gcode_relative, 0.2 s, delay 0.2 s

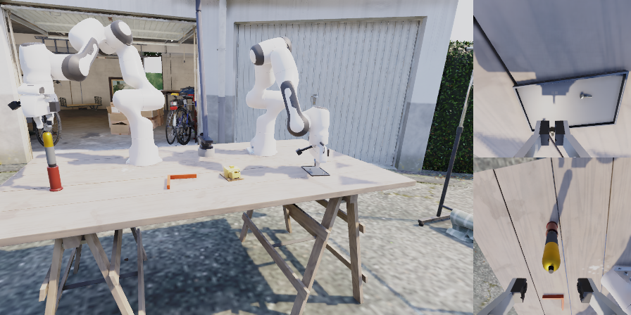R 351 -711 271, 0 -1 -100, -99 16 -1, 60. L 479 451 46, 2 3 -100, -93 36 -1, 6. Camera 1570 -379 448, -90 33 -28, 34 94 2

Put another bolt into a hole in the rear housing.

T2 G91 G1 X-12.1 Y-44.9 Z12.6 A-8.6 B2.5 C4.4 S0.1
